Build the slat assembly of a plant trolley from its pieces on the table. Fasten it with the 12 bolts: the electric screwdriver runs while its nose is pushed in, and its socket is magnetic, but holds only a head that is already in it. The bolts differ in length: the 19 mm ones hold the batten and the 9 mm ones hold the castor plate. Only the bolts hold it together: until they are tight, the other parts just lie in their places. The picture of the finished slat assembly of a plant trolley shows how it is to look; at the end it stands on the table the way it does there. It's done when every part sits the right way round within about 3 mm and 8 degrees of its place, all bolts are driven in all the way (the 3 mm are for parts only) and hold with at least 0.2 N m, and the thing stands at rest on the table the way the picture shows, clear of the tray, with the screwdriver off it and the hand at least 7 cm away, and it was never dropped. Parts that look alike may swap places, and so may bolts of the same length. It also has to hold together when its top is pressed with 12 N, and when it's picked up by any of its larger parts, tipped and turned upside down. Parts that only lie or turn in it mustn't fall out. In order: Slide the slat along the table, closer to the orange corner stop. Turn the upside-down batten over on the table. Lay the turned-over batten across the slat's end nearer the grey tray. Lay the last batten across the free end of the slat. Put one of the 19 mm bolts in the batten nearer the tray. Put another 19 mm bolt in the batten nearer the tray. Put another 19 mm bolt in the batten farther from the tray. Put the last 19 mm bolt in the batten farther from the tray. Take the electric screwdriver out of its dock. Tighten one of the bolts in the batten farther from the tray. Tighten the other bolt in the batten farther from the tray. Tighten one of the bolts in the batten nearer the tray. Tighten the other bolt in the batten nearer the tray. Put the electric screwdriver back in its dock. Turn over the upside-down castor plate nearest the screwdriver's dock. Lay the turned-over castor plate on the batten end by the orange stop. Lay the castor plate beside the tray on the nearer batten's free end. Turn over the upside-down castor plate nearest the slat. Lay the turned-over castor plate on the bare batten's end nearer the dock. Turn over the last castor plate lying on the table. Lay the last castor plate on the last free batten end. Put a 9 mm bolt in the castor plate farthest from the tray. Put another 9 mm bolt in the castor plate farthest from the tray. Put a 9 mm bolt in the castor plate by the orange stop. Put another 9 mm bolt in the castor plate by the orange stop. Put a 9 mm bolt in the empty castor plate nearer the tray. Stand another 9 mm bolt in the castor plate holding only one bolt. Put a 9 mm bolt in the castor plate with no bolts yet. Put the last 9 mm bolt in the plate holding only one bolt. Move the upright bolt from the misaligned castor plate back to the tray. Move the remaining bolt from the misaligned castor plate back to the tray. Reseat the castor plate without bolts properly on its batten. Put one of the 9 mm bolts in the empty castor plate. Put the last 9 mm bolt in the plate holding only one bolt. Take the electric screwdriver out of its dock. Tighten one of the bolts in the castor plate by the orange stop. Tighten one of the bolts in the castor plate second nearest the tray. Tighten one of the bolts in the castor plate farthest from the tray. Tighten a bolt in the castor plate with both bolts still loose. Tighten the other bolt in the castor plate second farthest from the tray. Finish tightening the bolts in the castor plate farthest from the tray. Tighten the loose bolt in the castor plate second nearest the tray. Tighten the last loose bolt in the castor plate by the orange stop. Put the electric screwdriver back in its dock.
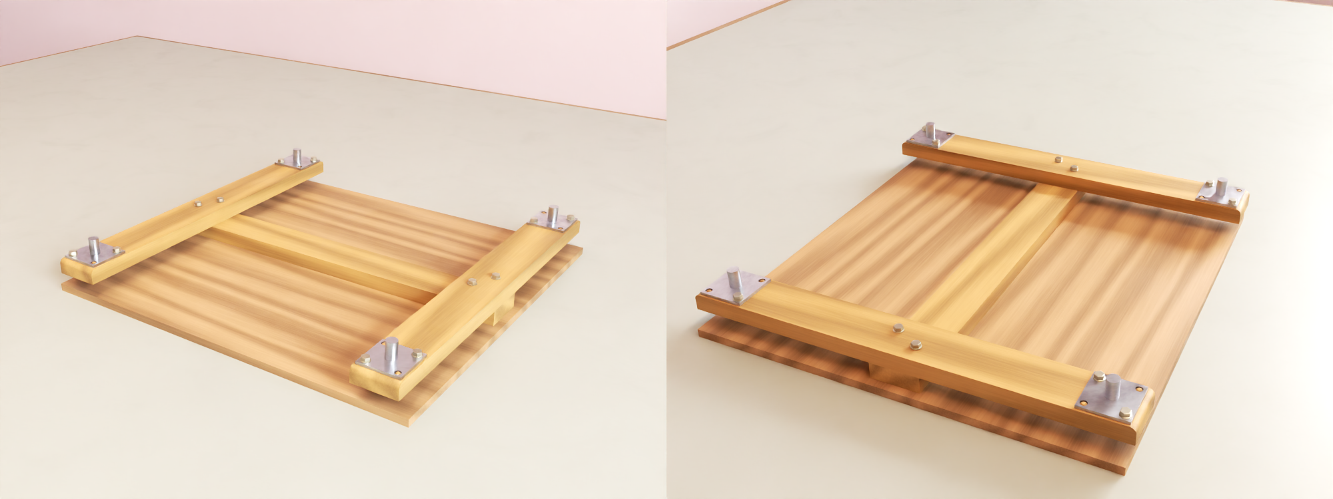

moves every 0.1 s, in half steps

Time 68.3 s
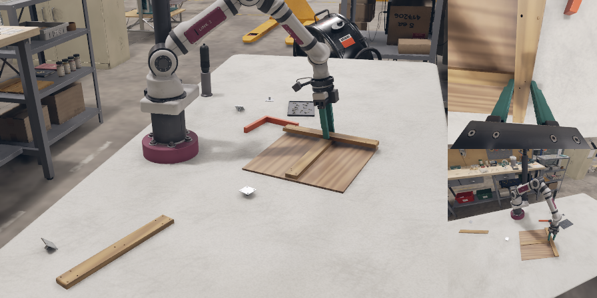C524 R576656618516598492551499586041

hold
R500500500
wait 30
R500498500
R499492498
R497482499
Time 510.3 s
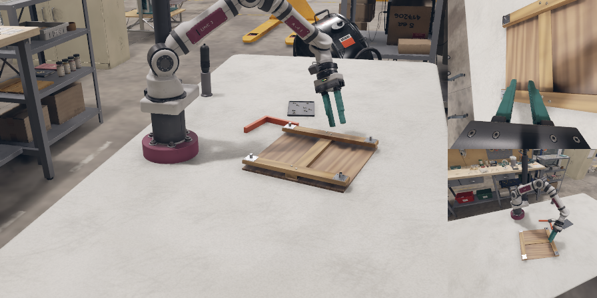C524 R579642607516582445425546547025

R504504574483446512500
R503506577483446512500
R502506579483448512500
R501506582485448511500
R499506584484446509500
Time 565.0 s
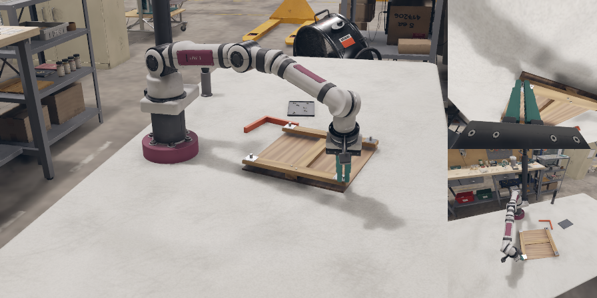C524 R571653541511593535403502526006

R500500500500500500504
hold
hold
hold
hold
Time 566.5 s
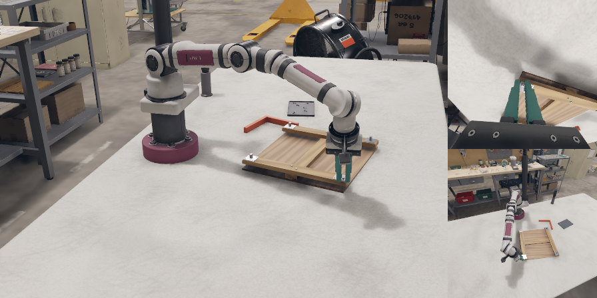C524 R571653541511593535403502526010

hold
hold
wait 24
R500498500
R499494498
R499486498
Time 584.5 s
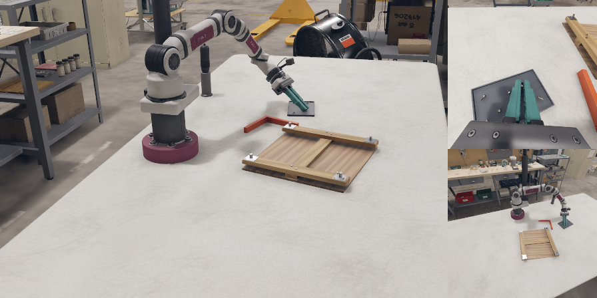C524 R568659687562564455442500418006

R499490498
R501478497501502502500
R500466494503502503500
R496458482507504508500
R492456467511506515500
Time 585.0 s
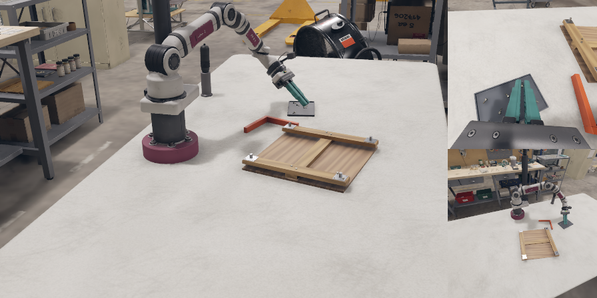C524 R567653685560567457441500419006

R488458447518510524500
R483462432525512532500
R478468423528514537500
R475472420531516538500
R472478417534516540500
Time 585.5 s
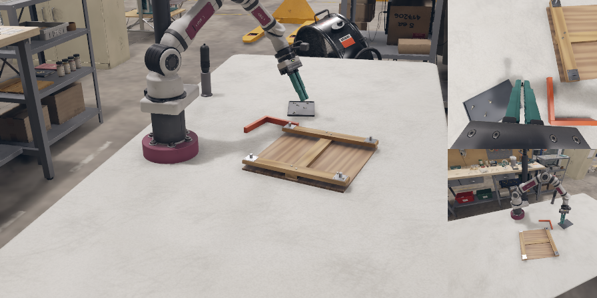C524 R563643668534589470433501425006

R469484415535516539500
R470490417537516539500
R469494422539514538500
R467498422541514535500
R465504421541514535500
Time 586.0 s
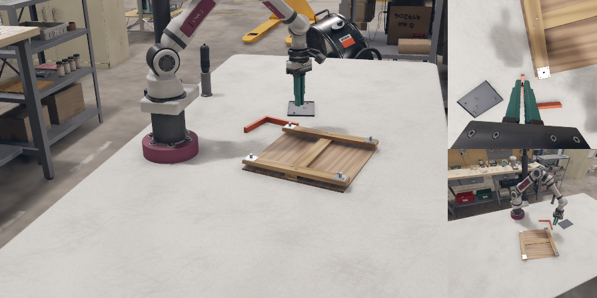C524 R555640646500600502424501435006

R467510429537514532500
R471514440534512527500
R478514457525508519500
R487510473516506512500
R493506485508504506500
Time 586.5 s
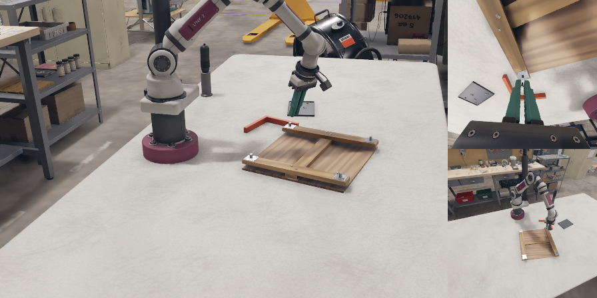C524 R549643632480594529418501443006

hold
hold
hold
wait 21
R500502500
R500508500
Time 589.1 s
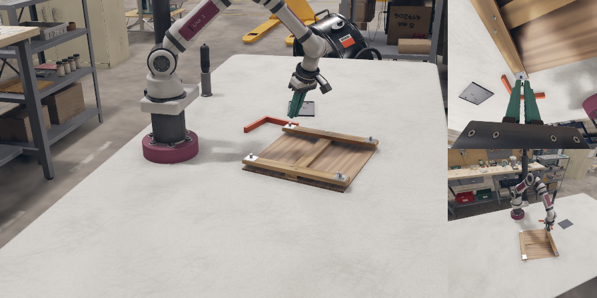C524 R549644631480593530418500443006

R502516499
R501522497
R499526498
R499524498
R502520499
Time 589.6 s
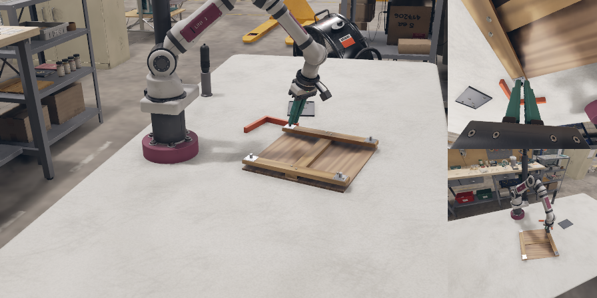C524 R549649631480593530418500443006

R502516499
R502512499
R500508500
hold
R497502499
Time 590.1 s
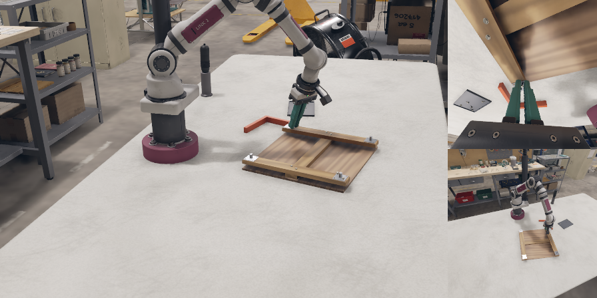C524 R549652631480593530418501443006

hold
R500502500
R500502500500498500500
hold
hold
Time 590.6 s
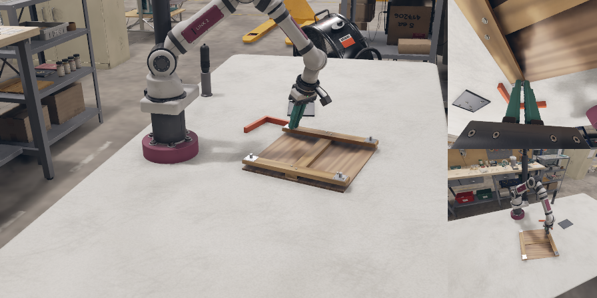C524 R549653631480593530418501443006

R502500499
hold
R500502500
hold
hold
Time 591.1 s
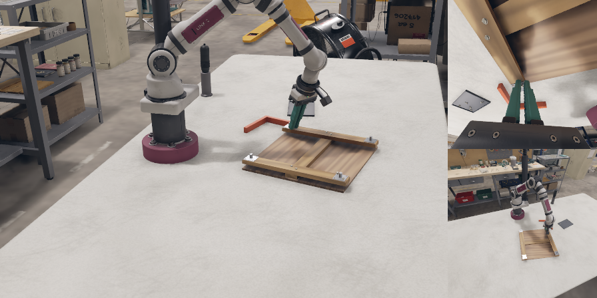C524 R549653631480593530418501443006

hold
hold
hold
R498500501500500500514
R498500501500500500504
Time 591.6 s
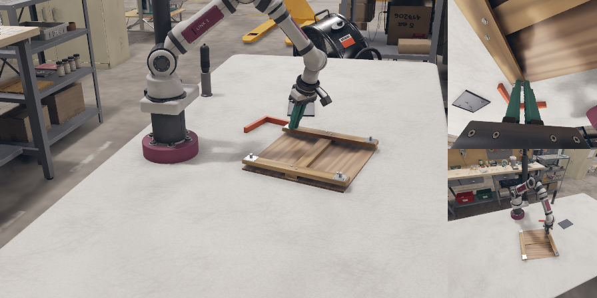C524 R549653631480593530418501443006

R500500500
hold
hold
hold
hold
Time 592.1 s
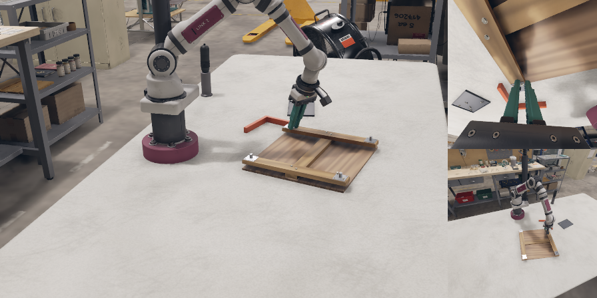C524 R549653631480593530418501443010

hold
hold
hold
hold
hold
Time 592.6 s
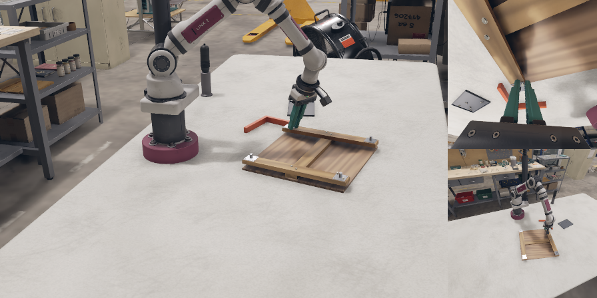C524 R549653631480593530418501443010

hold
hold
hold
hold
hold
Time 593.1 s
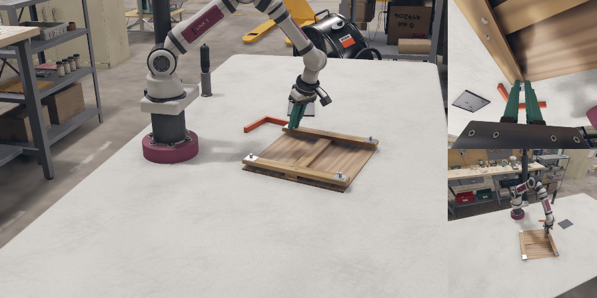C524 R549653631480593530418501443010

hold
hold
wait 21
R499498498
R501494497
R503486497
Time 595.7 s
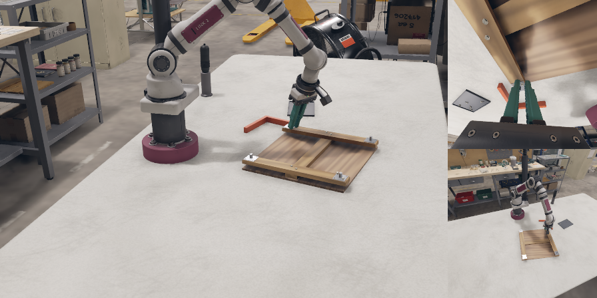C524 R549652631480593530418501443010

R503476497
R505470496497500497504
R507466496494500494500
R508470500484496490500
R510478505474492483500
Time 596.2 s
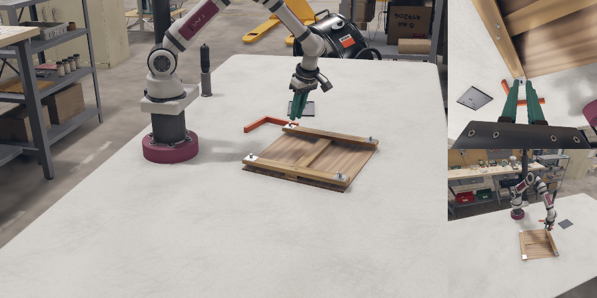C524 R551644630485596522419501441014

R514486512467488475500
R520492523463482470500
R524496536463476468505
R526496548464470467500
R529498558469466468508
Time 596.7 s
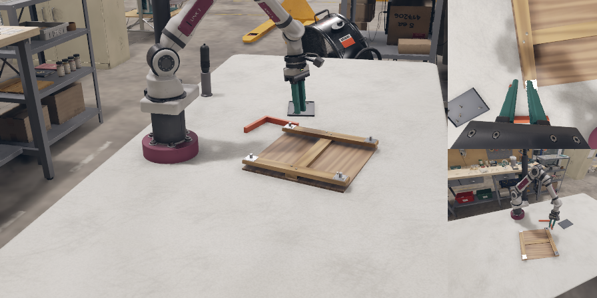C524 R556643639513599489434501425022

R531500566473462469500
R532504574477460467500
R530506581481458466500
R526508584486456469503
R525508586490456469500
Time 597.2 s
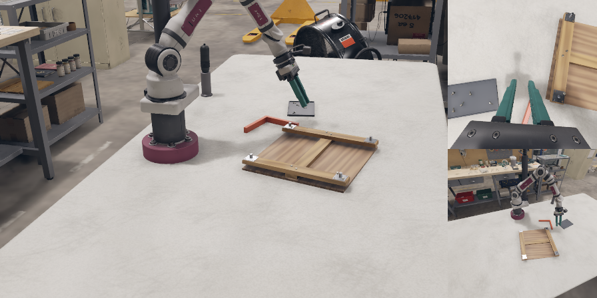C524 R563644660546587483466500406025

R523512587493456471500
R521514588495456472500
R519516588498458473500
R517516587499460475500
R513518582501462477500
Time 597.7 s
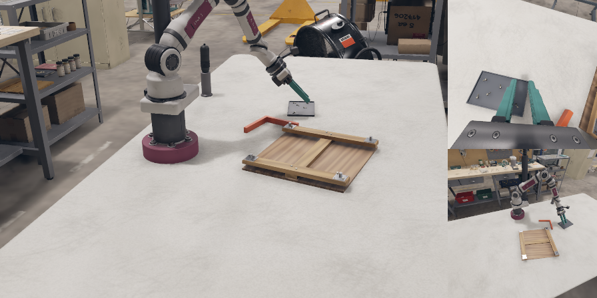C524 R568648683568573502504499400025

R510522577502464479500
R507522563503470482500
R505516542503478489500
R503510524502486493500
hold
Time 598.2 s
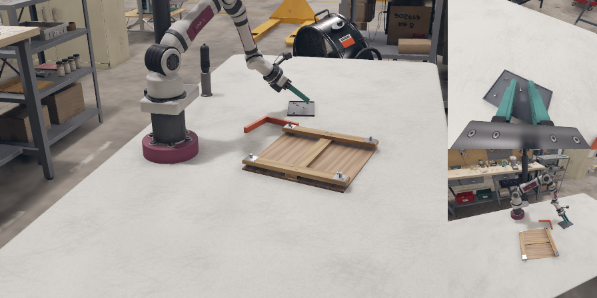C524 R568652696574565518525499403025

R502500499502500499500
hold
R502500499
hold
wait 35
R500502500500500500497
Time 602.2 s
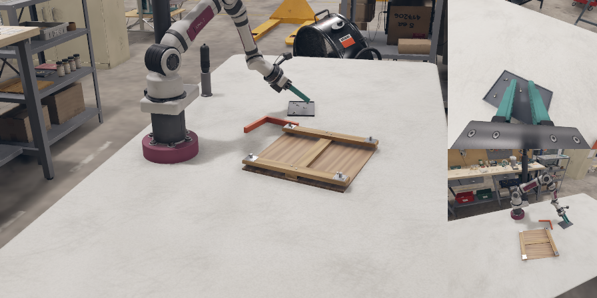C524 R569652696574564518524500403025

R500504500
R498506501500498500493
R498510501
R498514501500498500497
R499514503500498500500
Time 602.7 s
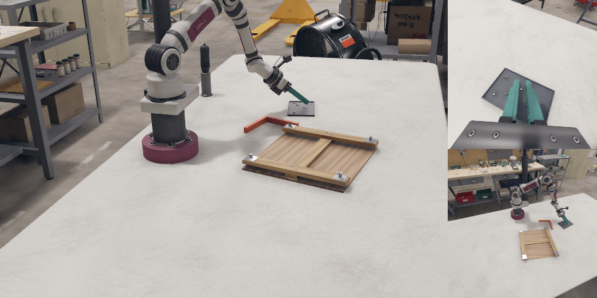C524 R568655696574564519526500403012

R499514503
R500512500
R500512500
R500512500
R500510500
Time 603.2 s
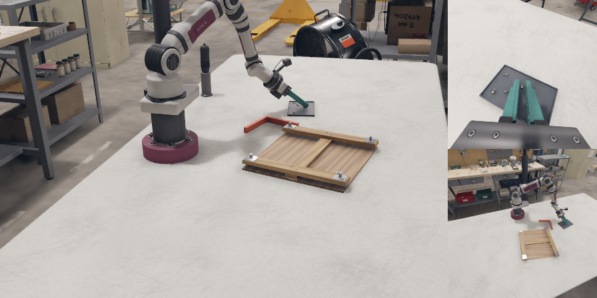C524 R568658696574564519526500403012

R501508502
R501506502
hold
R499502498
hold
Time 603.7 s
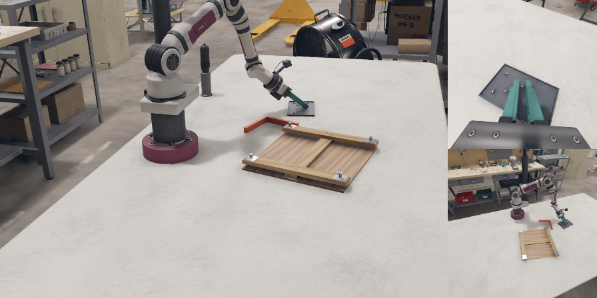C524 R568659696574564520526500403012

hold
hold
hold
hold
hold
hold
hold
hold
hold
R500502500500500500488
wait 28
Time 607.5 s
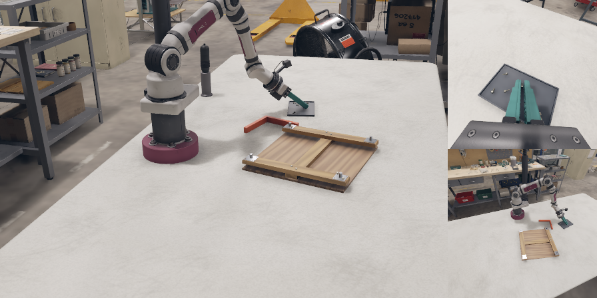C524 R568659696574564520526500403006

hold
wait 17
R500500500
R500494500
R500484500
R500472500503502501500
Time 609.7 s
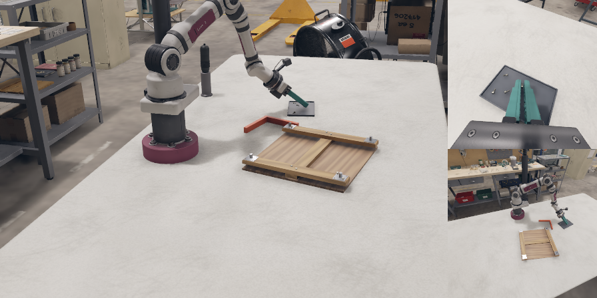C524 R568657696574564520526500403006

R501466496504506501500
R498464488509516503500
R498466482516524505500
R497472476525534507500
R495480472530542507500
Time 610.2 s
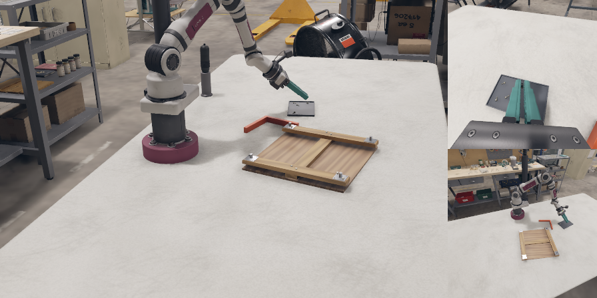C524 R568648692575565514505516401006

R495484470532546507500
R496486468532548507500
R496486468533548506500
R497486470533546504500
R495488470531546505500
